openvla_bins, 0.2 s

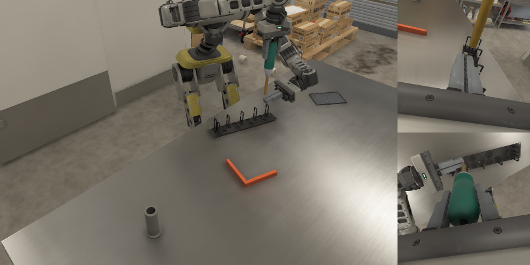R 259 -282 1173, 0 79 62, -91 25 -31, 36. L 272 -130 1293, -88 45 -18, -43 -56 71, 2. Base. Camera 1590, 0 -78 -62

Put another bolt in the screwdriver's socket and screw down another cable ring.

129 133 129 128 128 128 60 128 128 128 128 128 128 0 128 128 128
